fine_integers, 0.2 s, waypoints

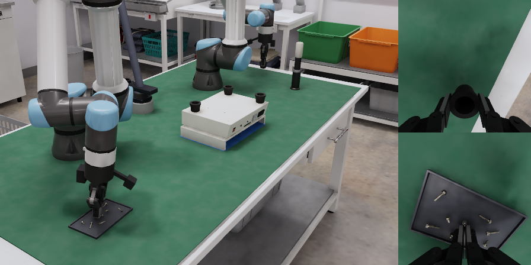R 409 -645 29, -12 -7 -99, 50 -86 0, 2. L 178 785 64, 0 0 -100, -34 94 0, 40. Camera 1165 -1284 704, -51 75 -43, 83 56 1
40875,-64479,2931,29890,8065,-2067,178,17833,78507,6420,-5474,30899,38,3973

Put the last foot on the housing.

40878,-64484,2817,29882,8057,-2098,0,18546,76213,8820,-2897,31245,33,2996
